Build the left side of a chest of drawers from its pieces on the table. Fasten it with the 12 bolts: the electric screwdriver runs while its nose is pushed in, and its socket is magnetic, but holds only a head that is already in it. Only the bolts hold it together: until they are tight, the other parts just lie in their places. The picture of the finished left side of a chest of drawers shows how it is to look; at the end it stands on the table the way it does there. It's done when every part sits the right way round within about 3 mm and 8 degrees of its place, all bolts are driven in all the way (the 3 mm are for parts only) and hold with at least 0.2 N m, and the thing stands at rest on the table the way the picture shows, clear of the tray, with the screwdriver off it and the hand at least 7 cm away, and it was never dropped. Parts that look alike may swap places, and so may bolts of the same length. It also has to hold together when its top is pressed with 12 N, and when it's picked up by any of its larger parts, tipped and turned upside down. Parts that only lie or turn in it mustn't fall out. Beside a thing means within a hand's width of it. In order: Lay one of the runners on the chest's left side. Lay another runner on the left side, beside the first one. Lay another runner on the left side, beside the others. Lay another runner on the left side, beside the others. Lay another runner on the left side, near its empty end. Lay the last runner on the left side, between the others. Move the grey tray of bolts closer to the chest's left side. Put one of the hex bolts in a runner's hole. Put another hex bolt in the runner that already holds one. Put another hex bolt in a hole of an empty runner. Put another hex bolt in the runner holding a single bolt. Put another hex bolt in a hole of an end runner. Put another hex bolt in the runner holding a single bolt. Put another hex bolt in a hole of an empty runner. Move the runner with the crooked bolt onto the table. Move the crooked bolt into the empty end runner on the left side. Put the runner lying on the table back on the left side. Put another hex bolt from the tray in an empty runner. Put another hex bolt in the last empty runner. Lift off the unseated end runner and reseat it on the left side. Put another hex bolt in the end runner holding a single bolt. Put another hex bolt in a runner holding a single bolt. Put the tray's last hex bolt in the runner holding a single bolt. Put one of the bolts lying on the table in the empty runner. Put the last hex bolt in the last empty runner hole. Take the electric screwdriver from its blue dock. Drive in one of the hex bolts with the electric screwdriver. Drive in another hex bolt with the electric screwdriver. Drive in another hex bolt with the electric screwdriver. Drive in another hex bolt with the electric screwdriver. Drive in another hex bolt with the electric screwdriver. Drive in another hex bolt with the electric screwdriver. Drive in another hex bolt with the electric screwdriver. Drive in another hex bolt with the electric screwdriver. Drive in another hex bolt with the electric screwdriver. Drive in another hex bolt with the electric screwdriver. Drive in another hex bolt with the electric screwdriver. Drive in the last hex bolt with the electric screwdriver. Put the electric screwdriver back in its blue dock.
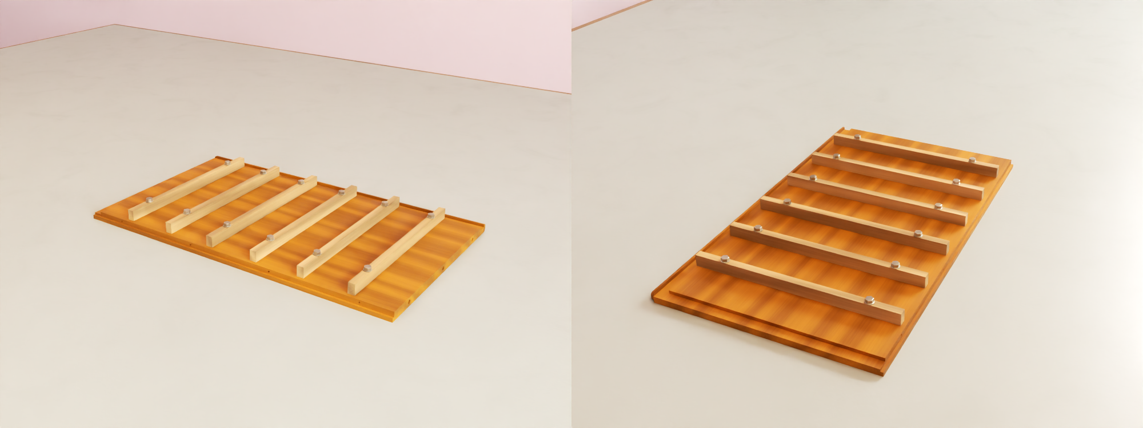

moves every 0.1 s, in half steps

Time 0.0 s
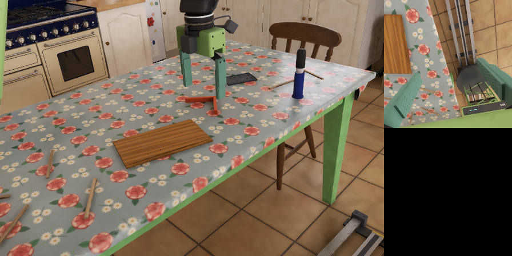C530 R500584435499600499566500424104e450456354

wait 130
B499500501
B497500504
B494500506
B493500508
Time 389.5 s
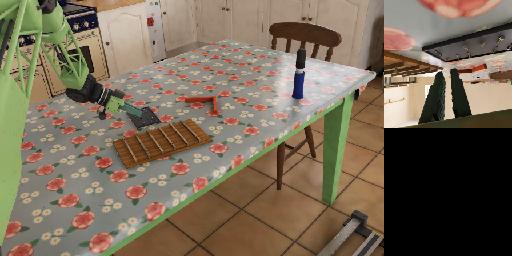C530 R442650539582556513478511597012e398522460

hold
R500502502502500498500
hold
hold
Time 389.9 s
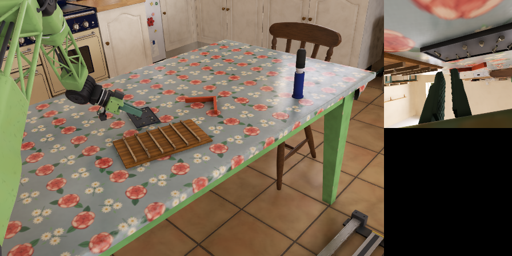C530 R442651540583554513478510597012e397523461

hold
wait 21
R506502499
R512506500
R523512502
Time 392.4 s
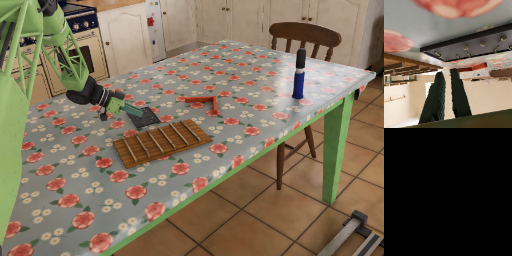C530 R443651539583554513478510597012e398524461

R529518506
R535520507
R533518505500498500500
R525516504
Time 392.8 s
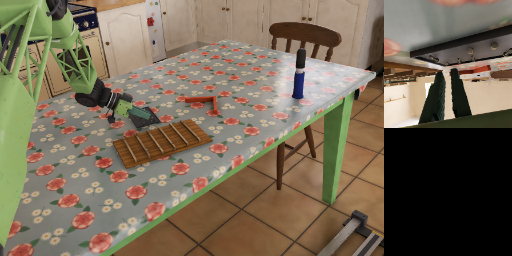C530 R450655541583555513478511597012e403527463

R516514501
R508512501
R504508501
R502506502
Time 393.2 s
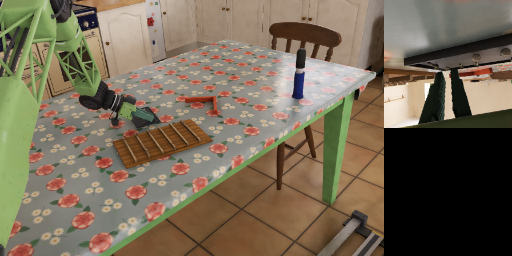C530 R452657541583554513477511597012e404528464

R502506500
R502504500
hold
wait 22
R500502500500500500488
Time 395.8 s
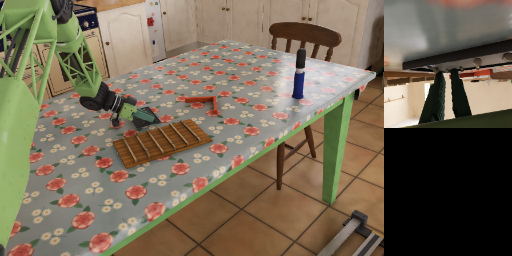C530 R453658541583554513477511597012e405529465

hold
hold
hold
hold
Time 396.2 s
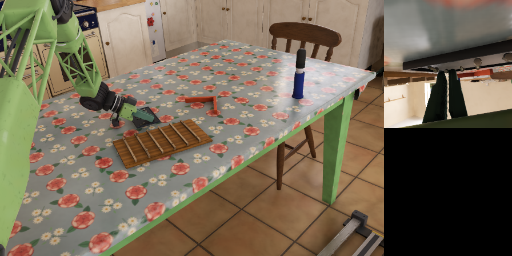C530 R453658541583554513477511597006e405529465

hold
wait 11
R500498500
R500492500
R500480500
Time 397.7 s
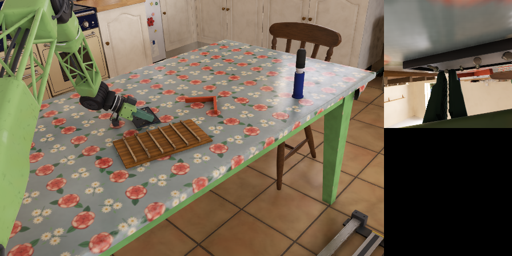C530 R452658541583554513477511597005e405529464

R502466502500500502500
R503462495499502506500
R504464485496502513500
R504472473495504519500
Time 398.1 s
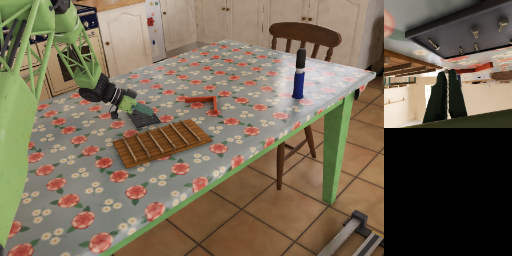C530 R453651540580558512478511597005e406521461

R506484463494506527500
R507496456491506534500
R509500452492506538500
R508500450492508540500
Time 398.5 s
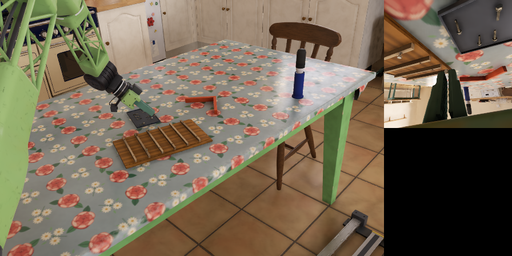C530 R454649532568573507479511597005e414510454

R506500448490508540500
R506502448490506540500
R506502448492506540500
R508502446490508540500
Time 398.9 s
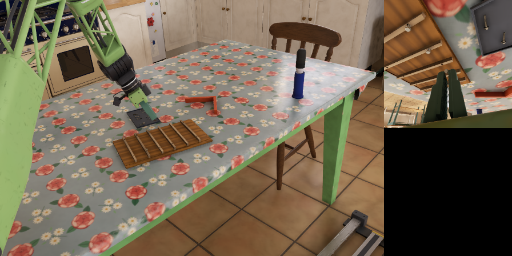C530 R456649520542591498481511597005e424501448

R508502448490508540500
R506502448490508540500
R506502448490508540500
R506500448490506540500
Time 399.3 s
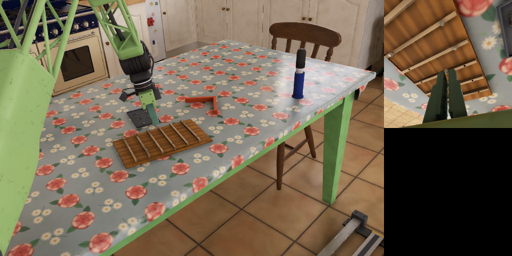C530 R457649509515598490483513598005e436497443

R508498446490506540500
R508496446492508540500
R506496446492508540500
R506498448490506540500
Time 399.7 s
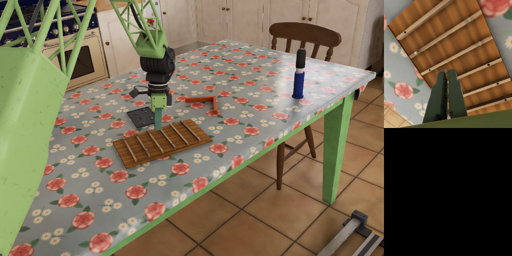C530 R459648498487598485484513598005e449495439

R506504450490506540500
R507508454491506536500
R504512463493506530500
R500518476495504519500
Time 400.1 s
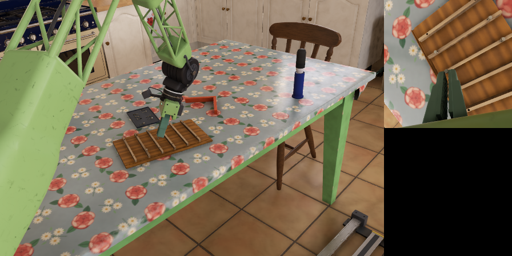C530 R460650488462591480485515598005e461498438

R502524486498502511500
R501522492499500504500
R501516496
R500508500
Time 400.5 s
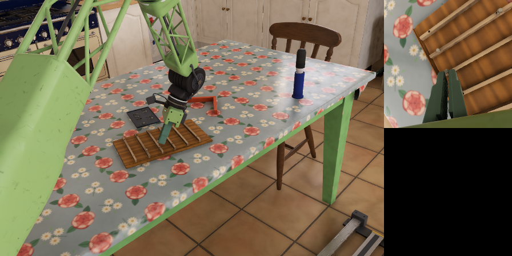C530 R460654486458588479485516598005e464502439

hold
R502502502
hold
hold
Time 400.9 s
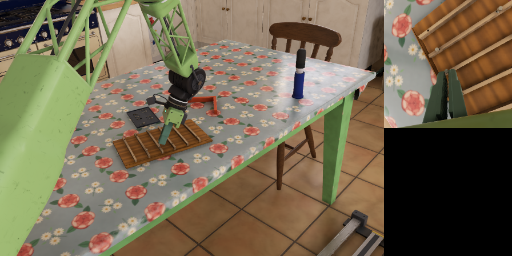C530 R460655487458588479485516598005e465502439

hold
hold
hold
hold
hold
hold
hold
hold
hold
hold
hold
hold
R502500500
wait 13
R500504500
R500506500
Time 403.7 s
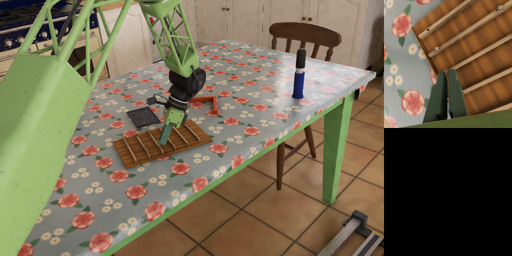C530 R461655487458588479485516598005e465502440

R500508500
R500506500
R500506500
R500506500
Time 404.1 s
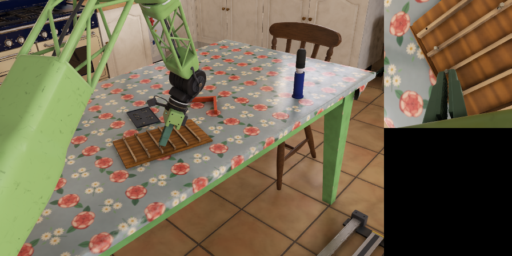C530 R461656487458588479485516598005e465503440

R500506500
R500506500
R500504500
R500504500
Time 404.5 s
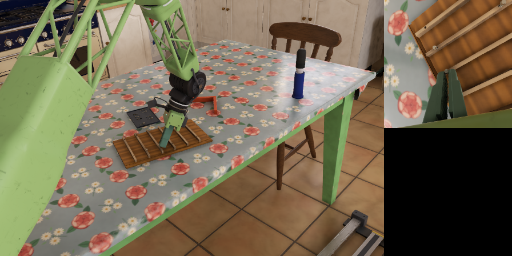C530 R461657486458588479485516598005e465504441

R500504500
R500506500
R500506500
R500506502
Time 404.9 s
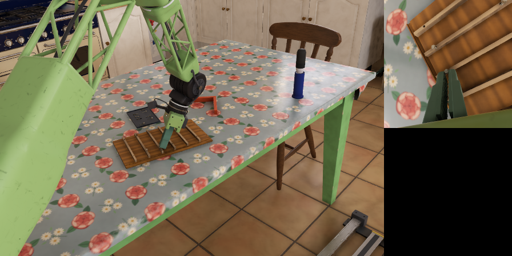C530 R461658486458588479485516598005e465505441

R500504502
R500506502
hold
hold
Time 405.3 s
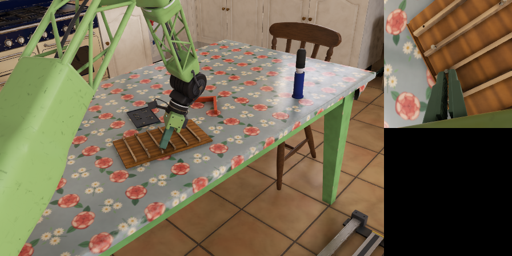C530 R461659487458588479484516598005e466505442

R500504500
hold
hold
R500504500500500500500
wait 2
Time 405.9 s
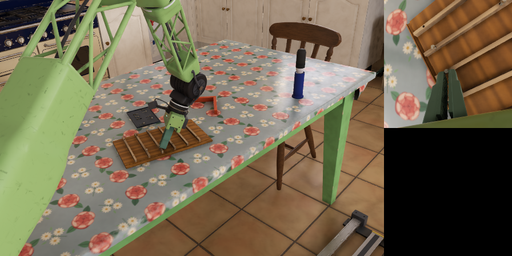C530 R461659487457588479484516598005e466505441

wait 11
R500502500
R502498500
hold
hold
R500498500
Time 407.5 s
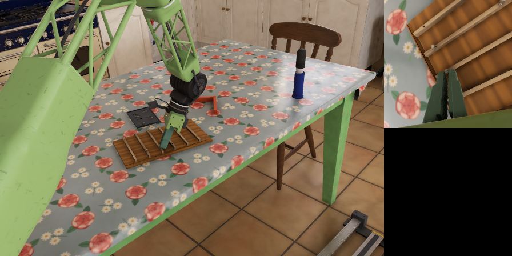C530 R461658487458588479484516598005e466505441

hold
hold
R500500500500500500514
R500500500500500500506
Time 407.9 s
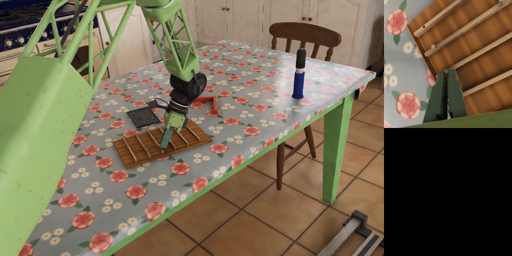C530 R461658487458588479484516598005e466505441

hold
hold
hold
hold
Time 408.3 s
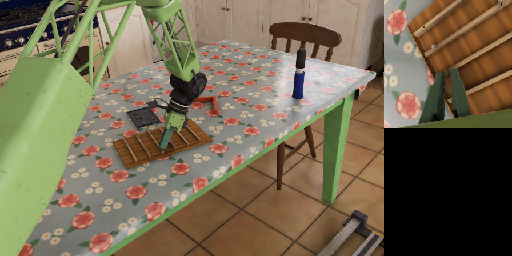C530 R461658487458588479484516598012e466505441

hold
hold
hold
hold
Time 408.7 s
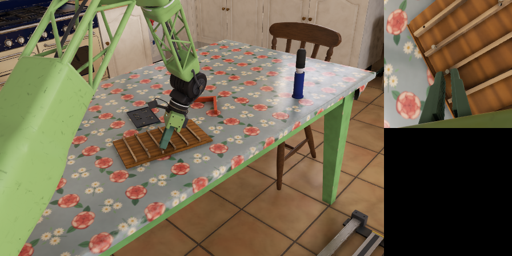C530 R461658487458588479484516598012e466505441

hold
hold
hold
hold
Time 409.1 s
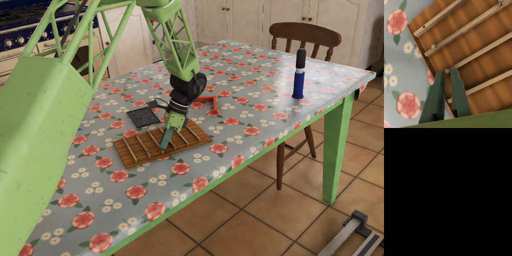C530 R461658487458588479484516598012e466505441

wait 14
R500494500
R500486500
R498476502502500498500
R495472509501498496500
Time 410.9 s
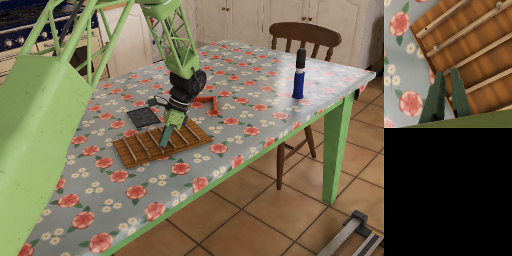C530 R461655487458589480485515598012e465503440

R488472516504498489500
R484478525505496483500
R479488536508494474500
R479500548511494470500
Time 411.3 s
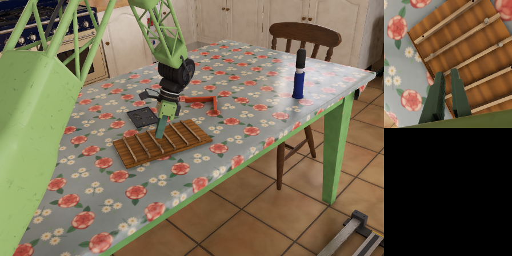C530 R458651492470594482483513598012e457497439

R474502553513494466500
R474500551513494466500
R471502549513492466500
R471502547512492464500
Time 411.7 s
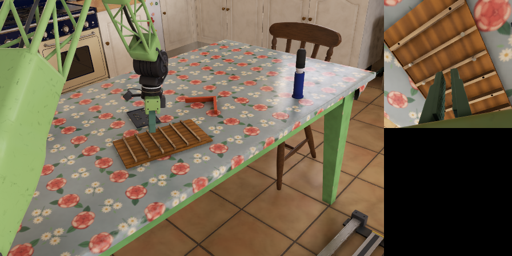C530 R452651503494599490481509598012e442495441

R469500549512494464500
R469500549514494463500
R469502549513492466500
R468504552513492466500
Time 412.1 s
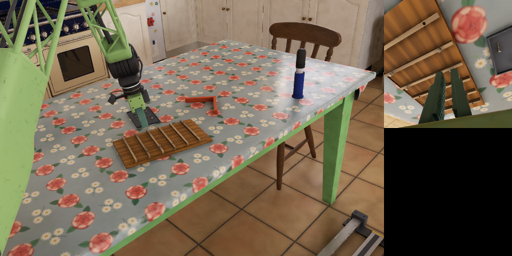C530 R446651513520598500478505597012e427496444

R470504551512492464500
R470502551514492463500
R469500549514494463500
R469500549512494464500
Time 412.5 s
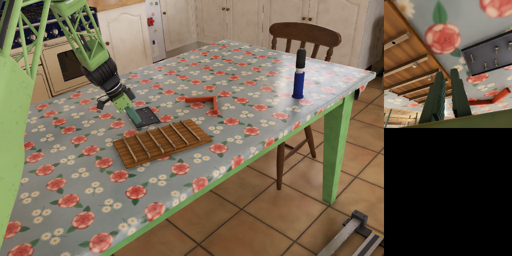C530 R439651524544589510474502597012e413501448

R469498549512492464500
R472498551514492463500
R472500551514494463500
R472498551513494466500
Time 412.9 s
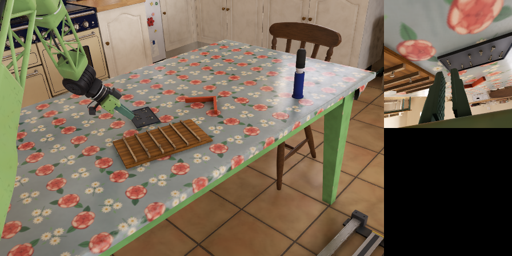C530 R434651533562576520470500595012e400510453

R475498545511494468500
R479500534510494472500
R486502525507496479500
R491500518504498487500
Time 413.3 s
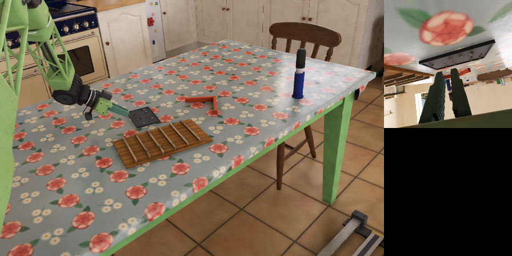C530 R428651542576559528466500594012e391519458

R495498509503498493500
hold
R502500500
hold
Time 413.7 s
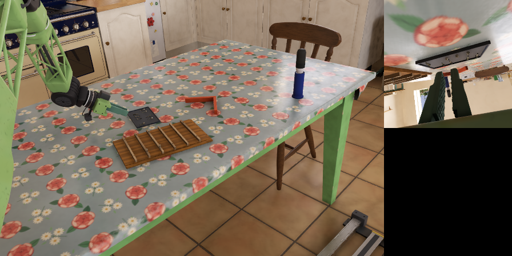C530 R427650544577556529465500594012e390520458

hold
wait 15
R502502502
R507506503
R517512505
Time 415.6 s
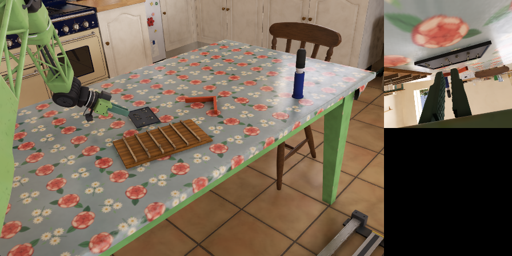C530 R428651544577556529465500594012e390520459

R528516510
R532520511
R532522509
R525518506
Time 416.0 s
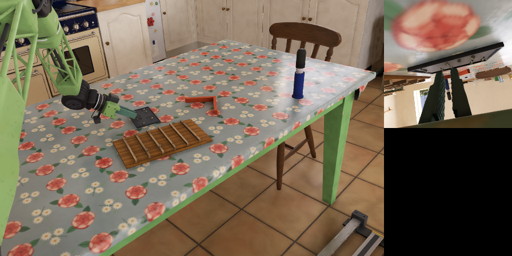C530 R435656546577556529465500594012e394524461

R519514507
R509512507
R505510503
R502508502
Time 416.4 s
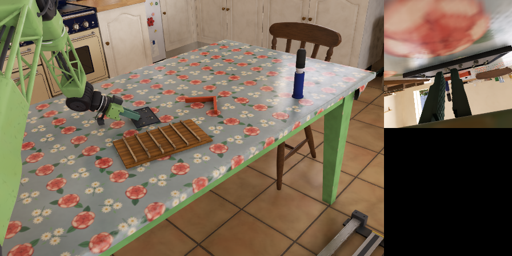C530 R437658547577556529465500594012e396526462

R502508500
R500508500
R500504500
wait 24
R500504500500500500494
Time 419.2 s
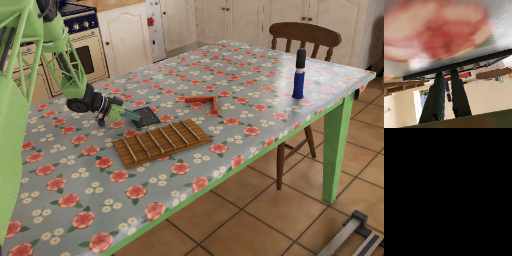C530 R437659547577556529465500594012e396527463

R500504500500500500494
R500502500500498500493
hold
hold
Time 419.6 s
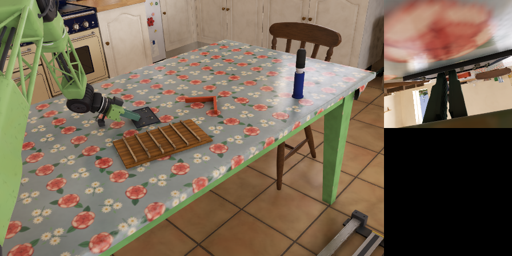C530 R437659547577556530464500593006e396527463

hold
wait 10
R500500502
R500494502
R500482500
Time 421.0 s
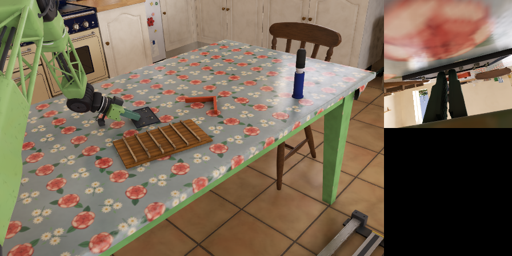C530 R437658547577556530464500593006e396527463

R500470500500502502500
R497464496499502504500
R498464488497502509500
R497468478494504515500
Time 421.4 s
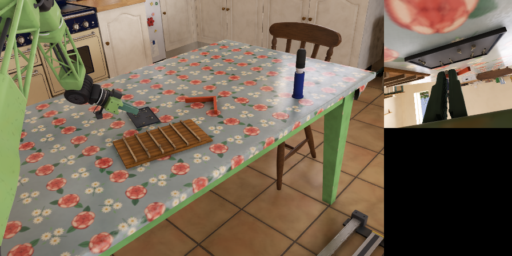C530 R437652546576559529465499594006e397520460

R495482470492506524500
R495492466489508530500
R496498464487508532500
R494500464487508534500
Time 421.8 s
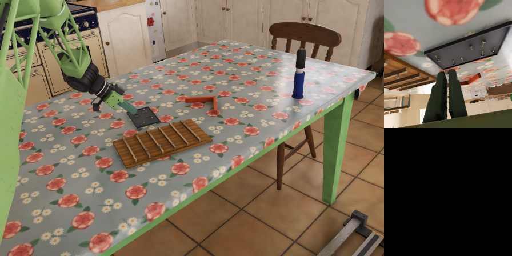C530 R436649539564574520470500595006e402511454

R492502463488510536500
R492500463488510536500
R494504460486508537500
R491504459486508537500
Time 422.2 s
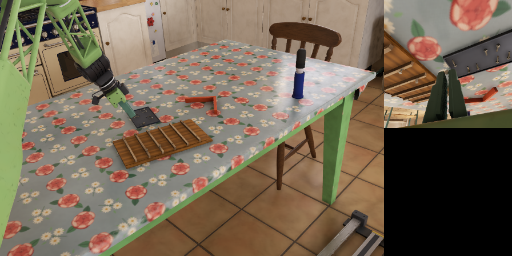C530 R435650531544589509476502597006e410504450

R493500459488510536500
R491500459488510536500
R492500461488508536500
R492500461488508536500
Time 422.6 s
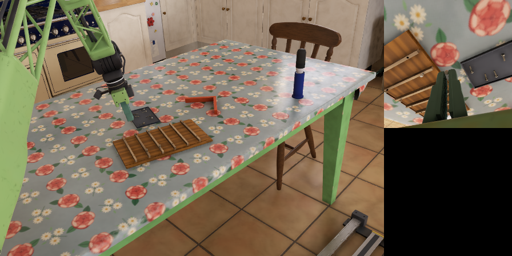C530 R432650522517599498482505598006e418500447

R492498461486508537500
R490500461486508537500
R492502461486510537500
R491500459488510536500
